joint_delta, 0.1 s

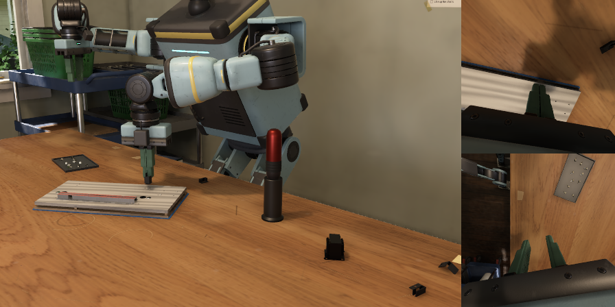R joints 124 66 -72 125 -76 106 -48, 401 -300 234, 0 1 -100, 94 34 0, 30. L joints 118 45 -98 104 -95 81 94, 509 222 51, 1 1 -100, -56 83 0, 0. Torso joints 358. Base. Camera 1190 1173 409, -69 -68 -26, -70 71 0

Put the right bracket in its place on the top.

L495501499500495494500500
